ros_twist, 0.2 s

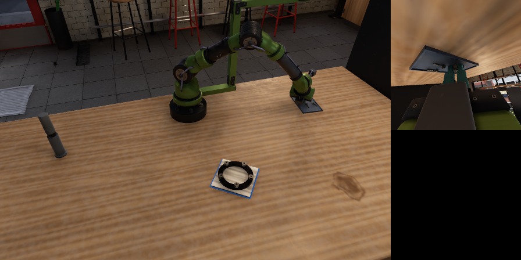R 91 528 24, -46 46 -76, -71 -71 0, 11. Camera 1023 -227 782, -74 19 -65, 26 96 -2

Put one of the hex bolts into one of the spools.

twist: {linear: {x: 0.014, y: -0.027, z: 0.086}, angular: {x: -0.03, y: -0.02, z: 0.00}}
gripper: {position: 0.007}
